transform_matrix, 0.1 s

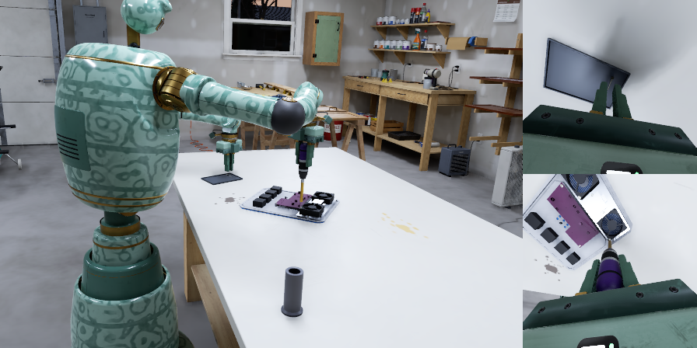R 423 -416 194, 1 0 -100, -7 -100 0, 32. L 570 76 40, 0 0 -100, 100 1 0, 11. Base. Camera -716 -1223 557, 72 63 -28, 66 -75 4
right matrix: 0.997 -0.074 0.005 0.423 -0.074 -0.997 0.002 -0.416 0.005 -0.003 -1.000 0.194; gripper: 0.032
left matrix: -0.006 1.000 0.002 0.570 1.000 0.006 0.003 0.076 0.003 0.002 -1.000 0.040; gripper: 0.011
base: 0.000 0.000 0.000

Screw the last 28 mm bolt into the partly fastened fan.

right matrix: 0.997 -0.074 0.005 0.423 -0.074 -0.997 0.002 -0.416 0.005 -0.003 -1.000 0.195; gripper: 0.000
left matrix: 0.062 0.998 0.003 0.570 0.998 -0.062 0.004 0.076 0.004 0.003 -1.000 0.039
